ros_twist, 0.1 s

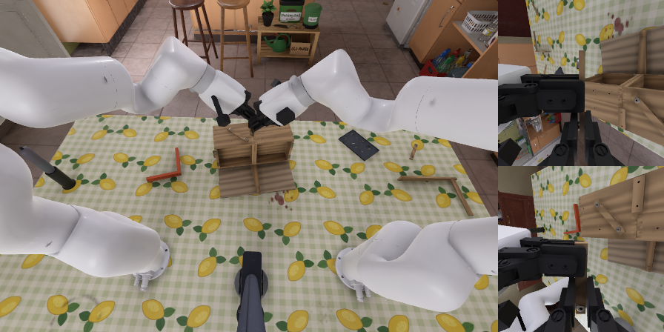R 394 -1 302, 0 71 -71, 5 -71 -71, 12. L 433 30 303, 1 -71 -71, 0 71 -71, 7. Camera -89 3 796, 55 2 -83, 4 -100 0

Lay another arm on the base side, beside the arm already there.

right_twist: {linear: {x: 0.000, y: 0.000, z: 0.000}, angular: {x: 0.00, y: 0.00, z: 0.00}}
right_gripper: {position: 0.007}
left_twist: {linear: {x: 0.004, y: 0.002, z: -0.007}, angular: {x: -0.01, y: -0.01, z: 0.04}}
left_gripper: {position: 0.026}
